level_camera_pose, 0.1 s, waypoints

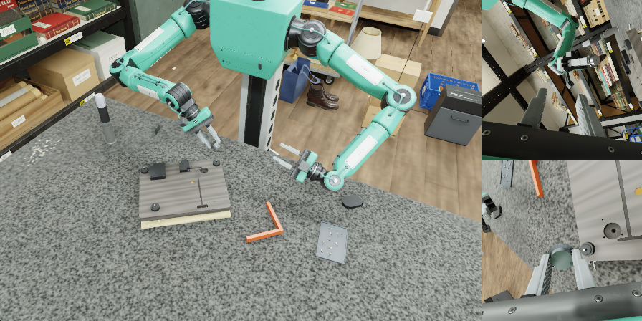R -54 821 943, 59 77 -25, -81 56 -17, 29. L 184 800 880, -89 -25 38, -42 76 -49, 42. Base. Camera 1751, 4 69 72, 100 -6 0
R486705486559577475419556483029 L546700470411475538458576451042 B500500500

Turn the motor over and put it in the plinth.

R481713478523597491403522491019 L558700465411474538457576451042 B500499500
